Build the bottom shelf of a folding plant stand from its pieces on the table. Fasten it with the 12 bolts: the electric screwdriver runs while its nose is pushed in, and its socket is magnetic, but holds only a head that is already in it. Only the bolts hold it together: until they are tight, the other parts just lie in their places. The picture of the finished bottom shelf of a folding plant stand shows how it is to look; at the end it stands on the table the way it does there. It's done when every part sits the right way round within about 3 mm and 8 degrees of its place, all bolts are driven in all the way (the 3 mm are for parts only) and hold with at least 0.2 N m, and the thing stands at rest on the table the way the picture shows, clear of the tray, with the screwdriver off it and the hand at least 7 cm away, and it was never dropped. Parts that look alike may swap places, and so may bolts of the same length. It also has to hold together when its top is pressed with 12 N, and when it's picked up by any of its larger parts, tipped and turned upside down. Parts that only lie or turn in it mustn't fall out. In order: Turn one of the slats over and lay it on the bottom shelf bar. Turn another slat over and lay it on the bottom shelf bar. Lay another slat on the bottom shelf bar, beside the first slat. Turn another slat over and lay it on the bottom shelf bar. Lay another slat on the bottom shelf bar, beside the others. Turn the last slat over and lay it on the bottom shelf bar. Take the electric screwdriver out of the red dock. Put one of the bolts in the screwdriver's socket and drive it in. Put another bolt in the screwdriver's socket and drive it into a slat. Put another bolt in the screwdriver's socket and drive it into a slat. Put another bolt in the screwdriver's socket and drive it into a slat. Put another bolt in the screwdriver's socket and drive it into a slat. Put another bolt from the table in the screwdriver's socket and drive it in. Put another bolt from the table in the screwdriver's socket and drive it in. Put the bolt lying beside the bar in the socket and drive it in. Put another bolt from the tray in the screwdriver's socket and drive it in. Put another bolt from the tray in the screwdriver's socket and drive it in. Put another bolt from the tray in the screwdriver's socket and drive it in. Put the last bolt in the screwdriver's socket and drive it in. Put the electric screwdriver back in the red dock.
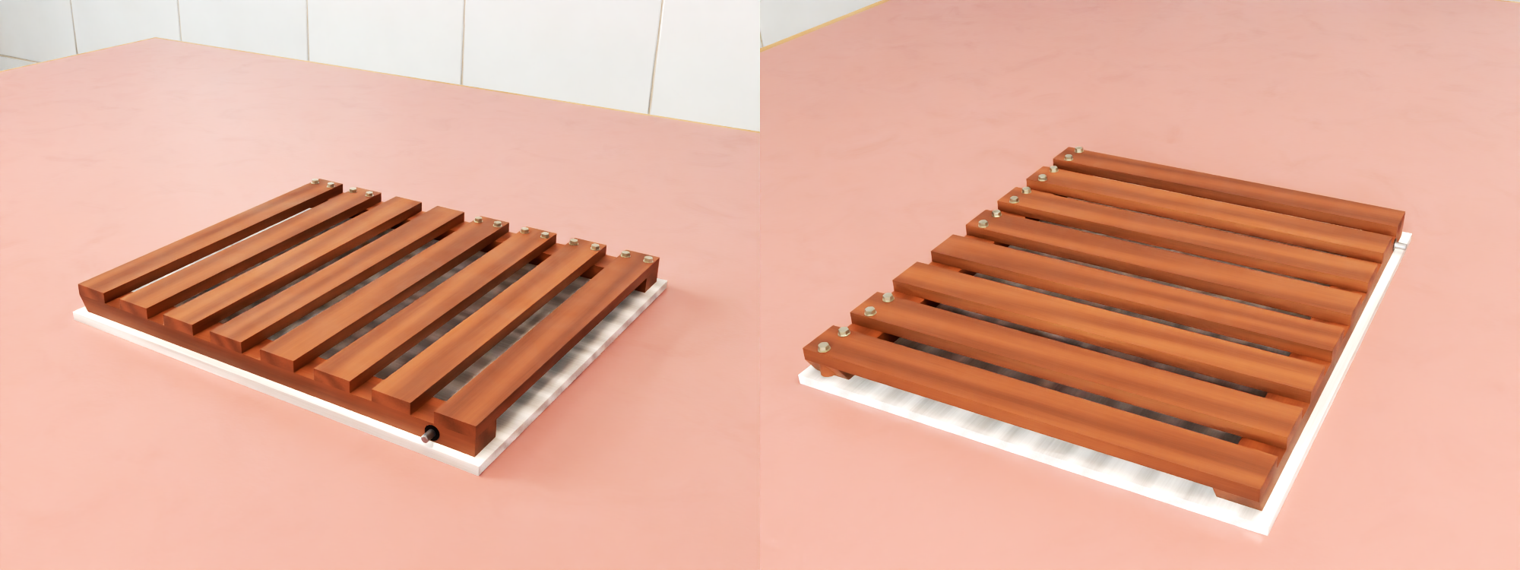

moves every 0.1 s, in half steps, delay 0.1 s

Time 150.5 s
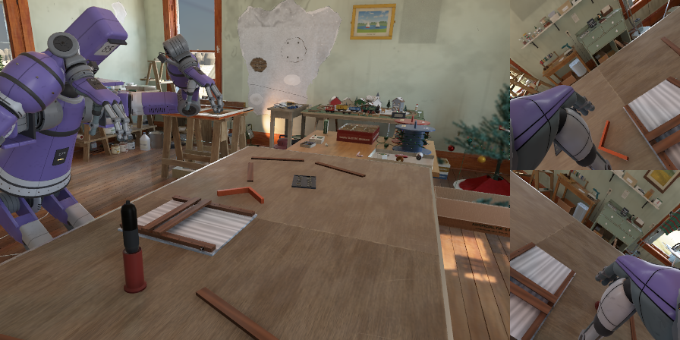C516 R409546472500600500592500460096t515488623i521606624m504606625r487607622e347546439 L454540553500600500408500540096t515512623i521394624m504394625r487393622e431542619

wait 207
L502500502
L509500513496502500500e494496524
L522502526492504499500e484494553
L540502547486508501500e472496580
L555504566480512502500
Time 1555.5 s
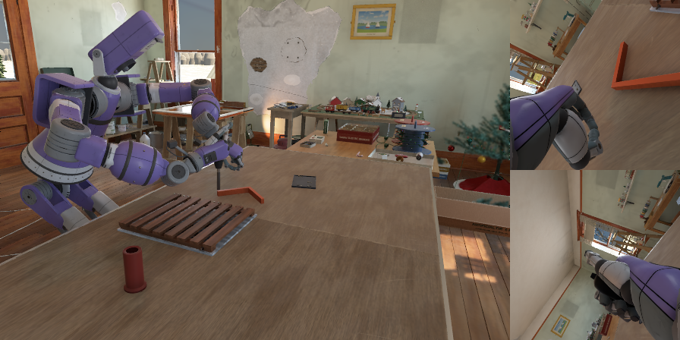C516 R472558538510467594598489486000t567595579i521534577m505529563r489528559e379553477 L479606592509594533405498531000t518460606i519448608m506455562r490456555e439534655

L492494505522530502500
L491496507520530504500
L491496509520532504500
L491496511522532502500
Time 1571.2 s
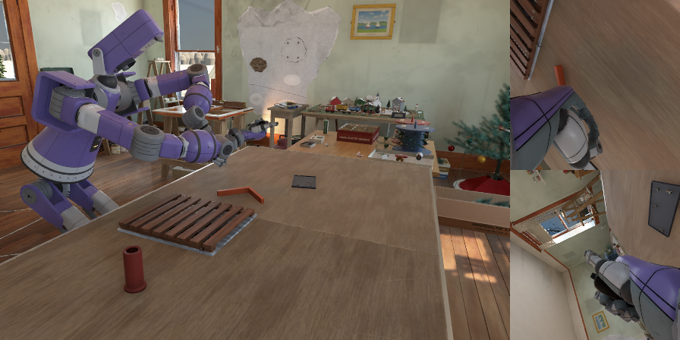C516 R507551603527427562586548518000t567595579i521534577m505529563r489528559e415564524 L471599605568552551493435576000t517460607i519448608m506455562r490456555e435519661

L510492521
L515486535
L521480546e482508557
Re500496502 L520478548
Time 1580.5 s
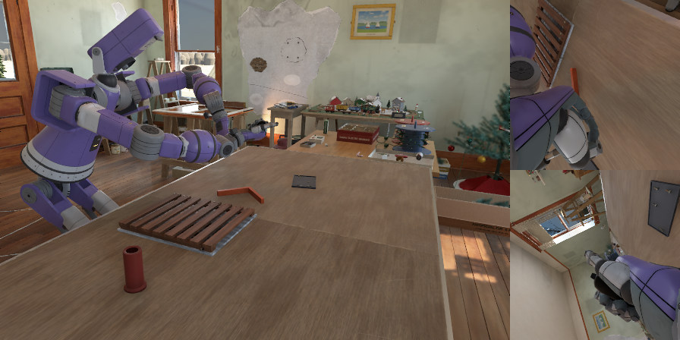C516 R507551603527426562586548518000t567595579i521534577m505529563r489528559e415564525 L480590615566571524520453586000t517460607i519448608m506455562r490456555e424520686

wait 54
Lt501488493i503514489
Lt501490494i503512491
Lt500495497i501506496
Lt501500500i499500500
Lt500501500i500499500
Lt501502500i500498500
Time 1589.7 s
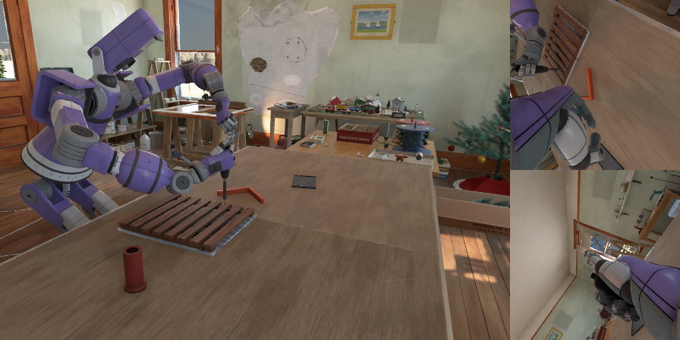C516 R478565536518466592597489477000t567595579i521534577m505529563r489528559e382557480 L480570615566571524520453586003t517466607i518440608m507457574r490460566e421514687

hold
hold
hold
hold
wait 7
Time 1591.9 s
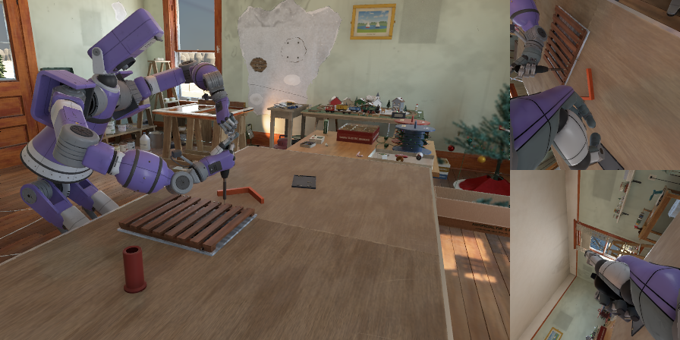C516 R478565536518466592597489477000t567595579i521534577m505529563r489528559e382557480 L480570615566571524520453586003t517466607i518440608m507457574r490460566e421514687

hold
hold
hold
hold
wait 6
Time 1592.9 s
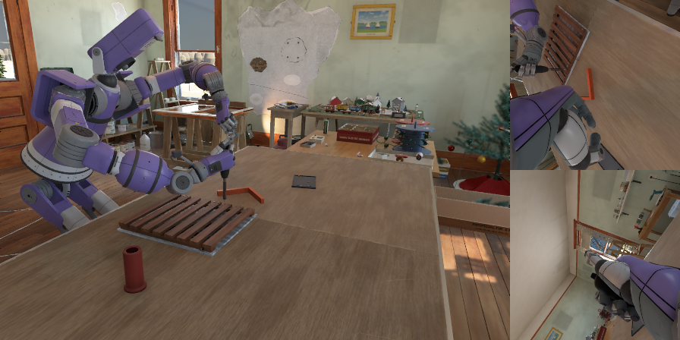C516 R478565536518466592597489477000t567595579i521534577m505529563r489528559e382557480 L480570615566571524520453586003t517466607i518440608m507457574r490460566e421514687

hold
hold
hold
hold
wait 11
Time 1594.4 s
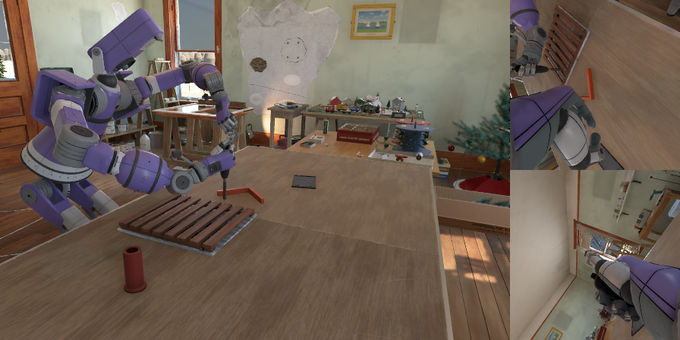C516 R478565536518466592597489477000t567595579i521534577m505529563r489528559e382557480 L480570615566571524520453586003t517466607i518440608m507457574r490460566e421514687

hold
hold
R500500500498502500500
R500500498498504498500
hold
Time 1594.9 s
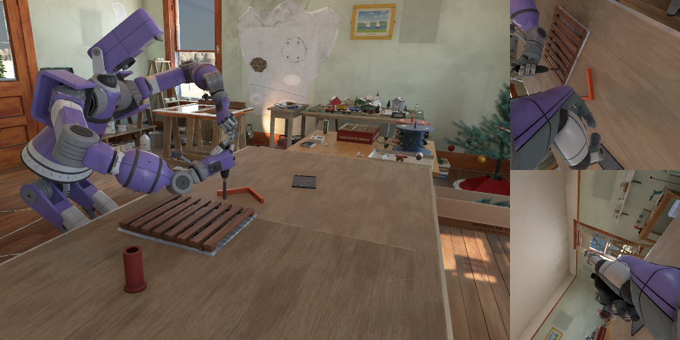C516 R479565536519467592597489477000t567595579i521534577m505529563r489528559e382557480 L480570615566571524520453586003t517466607i518440608m507457574r490460566e421514687

R502500500500504500500
R502500500500504500500
hold
R500500500498498500500
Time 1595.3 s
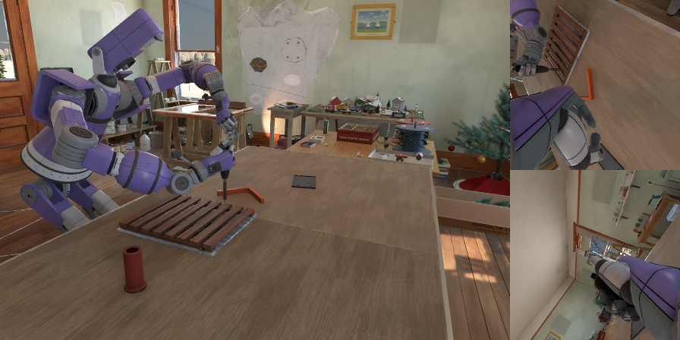C516 R479566536521466592596488474000t567595579i521534577m505529563r489528559e382558480 L480570615566571524520453586003t517466607i518440608m507457574r490460566e421514687

R498500500
R498500500500496500500
R498502500
R498502502498498500500
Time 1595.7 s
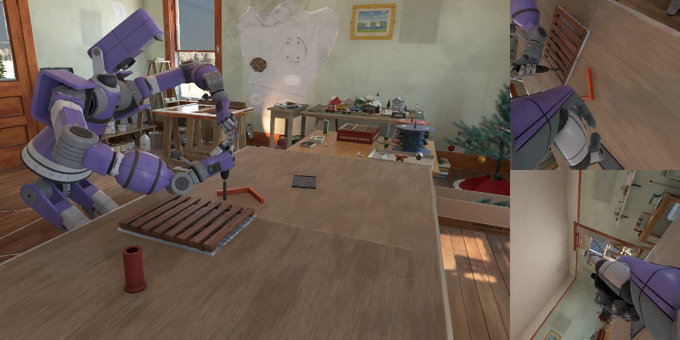C516 R479566536519466592596488476000t567595579i521534577m505529563r489528559e382558481 L480570615566571524520453586003t517466607i518440608m507457574r490460566e421514687

R498502500498498500500
R500502500
R500500500500498500500
hold
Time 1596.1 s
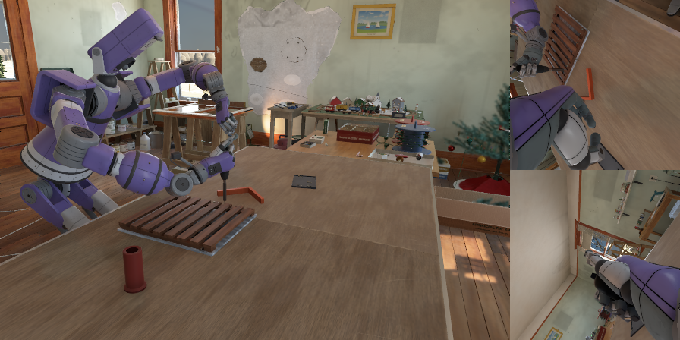C516 R478566536518466592597488477000t567595579i521534577m505529563r489528559e382558481 L480570615566571524520453586003t517466607i518440608m507457574r490460566e421514687

hold
hold
hold
hold
hold
hold
R500500500
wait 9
R500500500
R500504500
R500508502
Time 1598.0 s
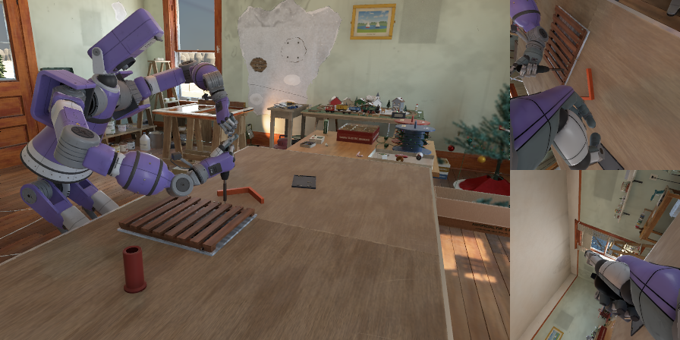C516 R478567536517466593597488477000t567595579i521534577m505529563r489528559e382558481 L480570615566571524520453586003t517466607i518440608m507457574r490460566e421514687

R500512502
R500512500
R500512500
R500516500
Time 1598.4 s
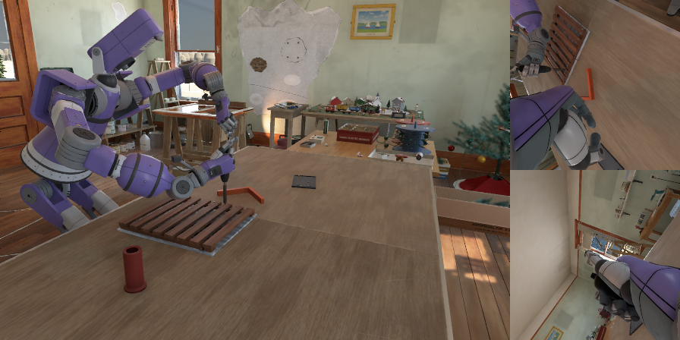C516 R478569536517466593597487478000t567595579i521534577m506529563r489528559e383559481 L480570615566571524520453586003t517466607i518440608m507457574r490460566e421514687

R502518500
R502518500
hold
R500514498
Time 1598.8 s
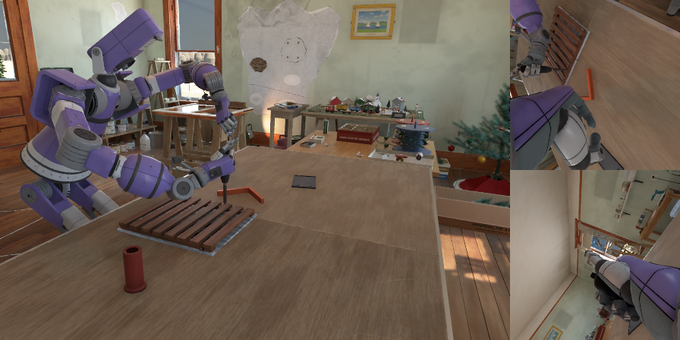C516 R478570536517467593597487478000t567595579i521535577m506529563r489528559e383560482 L480570615566571524520453586003t517466607i518440608m507457574r490460566e421514687

hold
hold
hold
hold
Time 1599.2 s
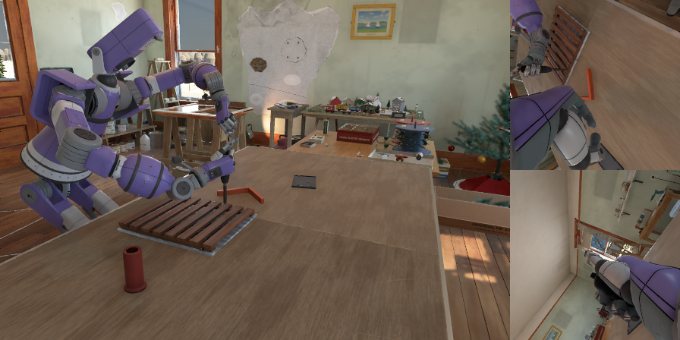C516 R478570536517467593597487478000t567595579i521535577m506529563r489528559e383559482 L480570615566571524520453586003t517466607i518440608m507457574r490460566e421514687

R498514498
hold
hold
R500514498
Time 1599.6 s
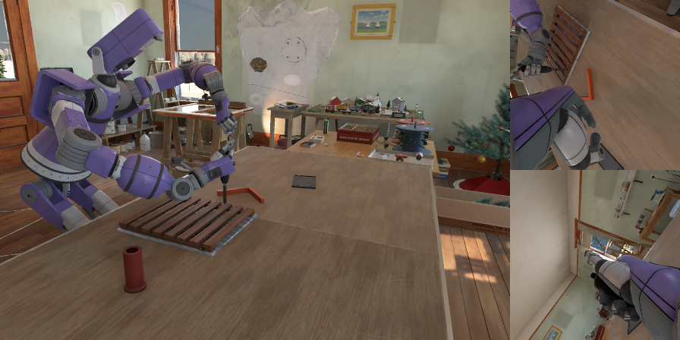C516 R478570536517467593597487478000t567595579i521535577m506529563r489528559e383560482 L480570615566571524520453586003t517466607i518440608m507457574r490460566e421514687

hold
hold
R500514498
hold
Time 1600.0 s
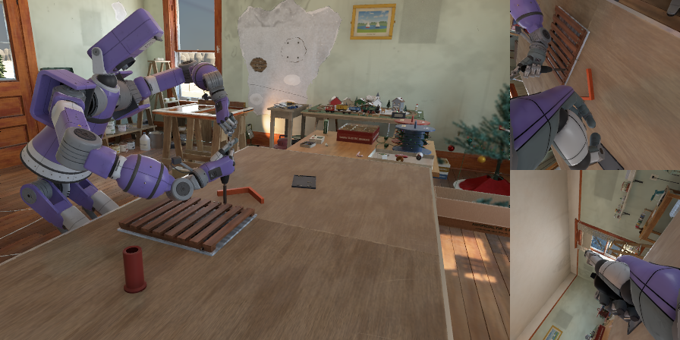C516 R478570536517467593597487478000t567595579i521535577m506529563r489528559e383560482 L480570615566571524520453586003t517466607i518440608m507457574r490460566e421514687

R500514500
hold
hold
R500514498
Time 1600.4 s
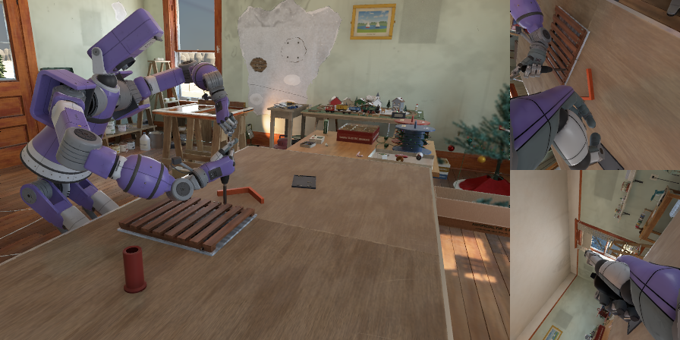C516 R478570536517467593597487478000t567595579i521535577m506529563r489528559e383560482 L480570615566571524520453586003t517466607i518440608m507457574r490460566e421514687

hold
hold
R500514500
hold
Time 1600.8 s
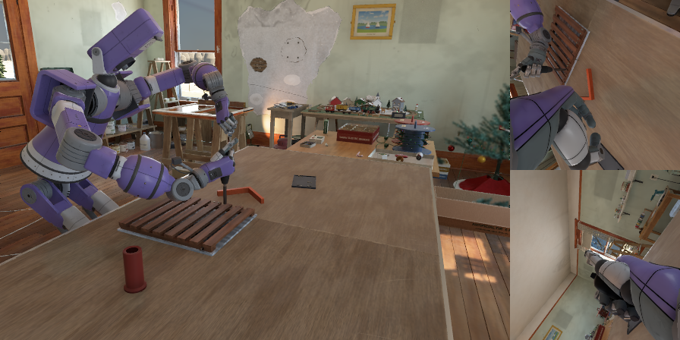C516 R478570536517467593597487478000t567595579i521535577m506529563r489528559e383560482 L480570615566571524520453586003t517466607i518440608m507457574r490460566e421514687

R500514498
hold
R500514498
R500514498
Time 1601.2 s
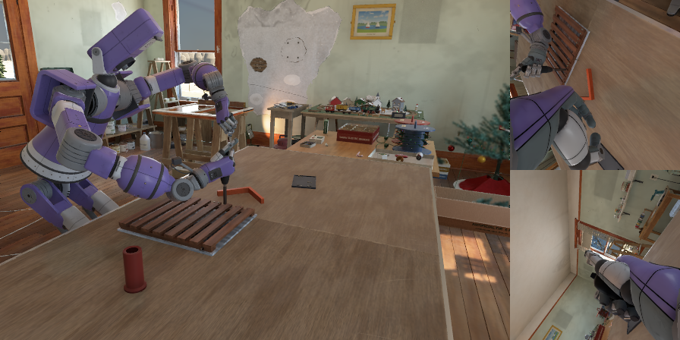C516 R478571536517467593597487478000t567595579i521535577m506529563r489528559e383560482 L480570615566571524520453586003t517466607i518440608m507457574r490460566e421514687

hold
hold
R500514498
hold
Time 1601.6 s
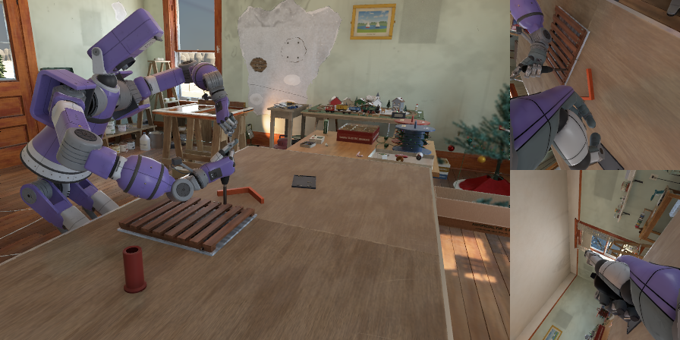C516 R478571536517467593597487478000t567595579i521535577m506529563r489528559e383560482 L480570615566571524520453586003t517466607i518440608m507457574r490460566e421514687

hold
hold
hold
hold
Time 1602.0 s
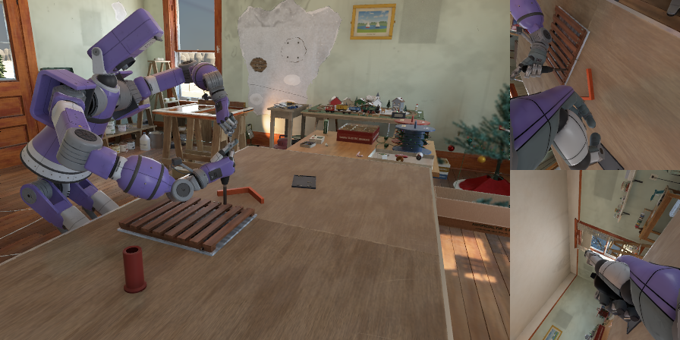C516 R478571536517467593597487478000t567595579i521535577m506529563r489528559e383560482 L480570615566571524520453586003t517466607i518440608m507457574r490460566e421514687

hold
hold
hold
hold
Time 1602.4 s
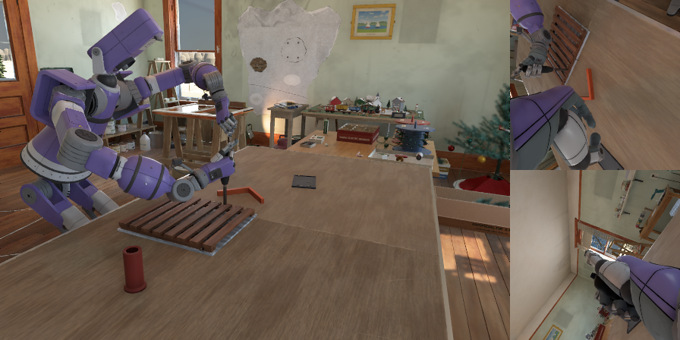C516 R478571536517467593597487478000t567595579i521534577m506529563r489528559e384560482 L480570615566571524520453586003t517466607i518440608m507457574r490460566e421514687

R498512498
hold
hold
hold
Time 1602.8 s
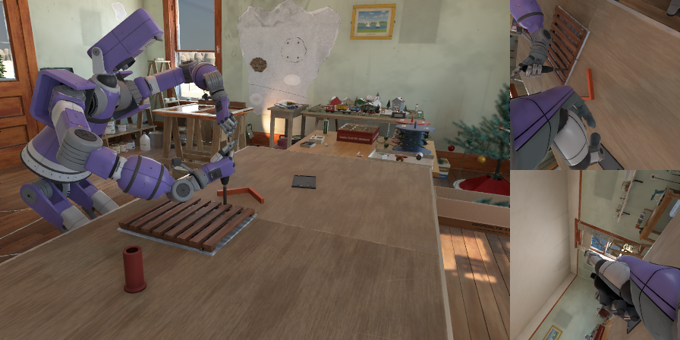C516 R478571536517467593597487478000t567595579i521535577m506529563r489528559e383560482 L480570615566571524520453586003t517466607i518440608m507457574r490460566e421514687

hold
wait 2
R498508498502498502500
R498504498502496502500
R498502498502496502500
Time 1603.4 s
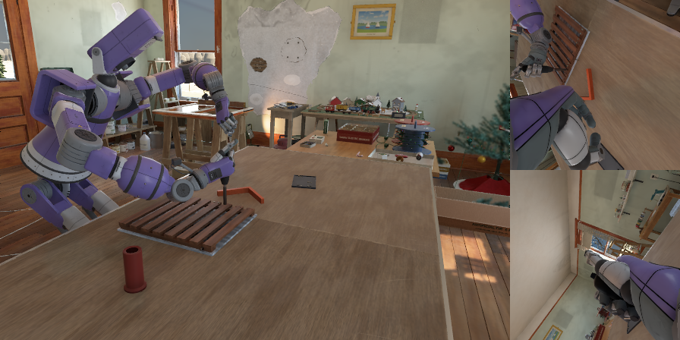C516 R478571536517467593597487478000t567595579i521535577m506529563r489528559e383560482 L480570615566571524520453586003t517466607i518440608m507457574r490460566e421514687

R500502498502496502500
R500502498
hold
hold
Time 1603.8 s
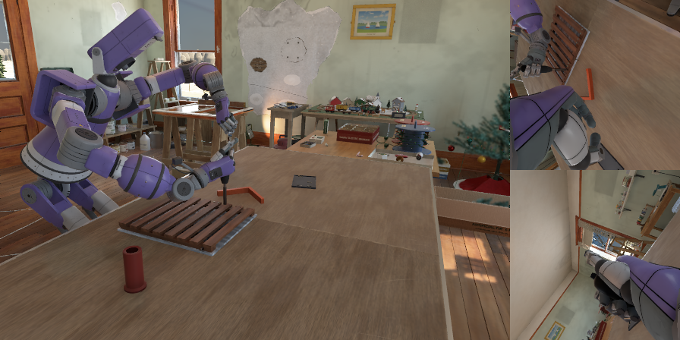C516 R478570536514467593597487481000t567595579i521534577m506529563r489528559e384559482 L480570615566571524520453586003t517466607i518440608m507457574r490460566e421514687

hold
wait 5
R500502500
R500498500
R500494498
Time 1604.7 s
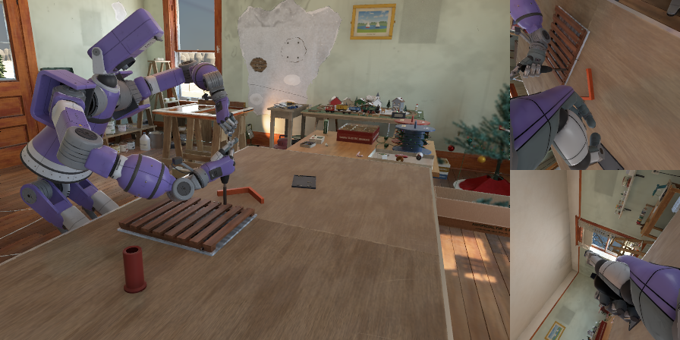C516 R478570536514467593597488481000t567595579i521534577m506529563r489528559e384559482 L480570615566571524520453586003t517466607i518440608m507457574r490460566e421514687

hold
hold
hold
hold
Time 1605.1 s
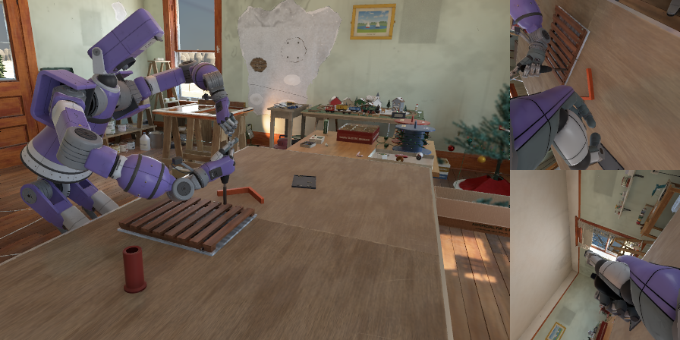C516 R478569536514466593597488481000t567595579i521534577m505529563r489528559e384559482 L480570615566571524520453586003t517466607i518440608m507457574r490460566e421514687

hold
hold
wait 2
R500498500498502500500
R500496500498504500500
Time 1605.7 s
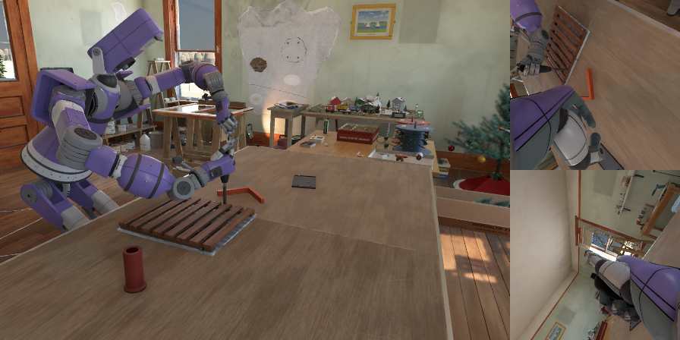C516 R478569536514466593597488481000t567595579i521534577m505529563r489528559e383559482 L480570615566571524520453586003t517466607i518440608m507457574r490460566e421514687

hold
R500498502
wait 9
R500496500
R500488500
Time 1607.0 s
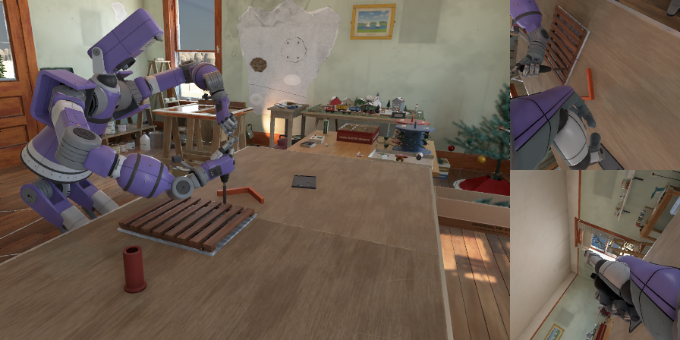C516 R478569536516467593597488479000t567595579i521534577m505529563r489528559e383559481 L480570615566571524520453586003t517466607i518440608m507457574r490460566e421514687

R500478502
R500462502e495478490
R498452500
R498460500
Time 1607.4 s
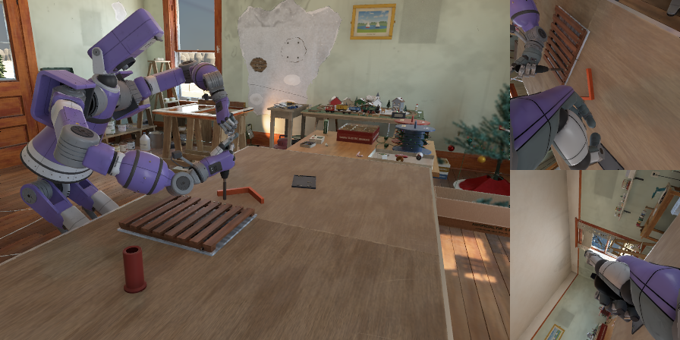C516 R478564536516466593597488479000t567595579i521534577m505529563r489528559e382557480 L480570615566571524520453586003t517466607i518440608m507457574r490460566e421515687

R500474498
R500488500
R500496500
hold
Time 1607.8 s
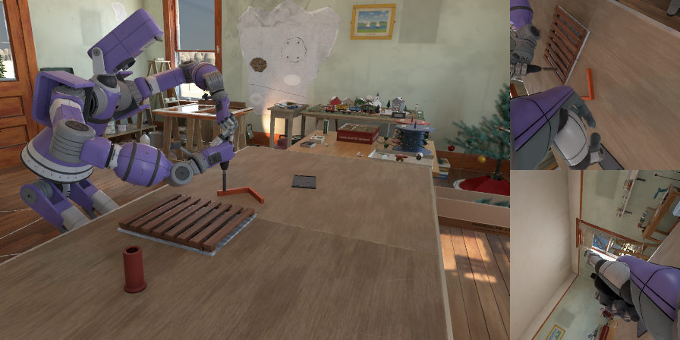C516 R478558536516467593597488479000t567595579i521534577m505529563r489528559e381554479 L480570615566571524520453586003t517466607i518440608m507457574r490460566e421515687

hold
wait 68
L500500498t500498500i500502500
L499502490498496502500t500499499i500502499
L496506480494490506500t501496498i501504498m500500498r500500498
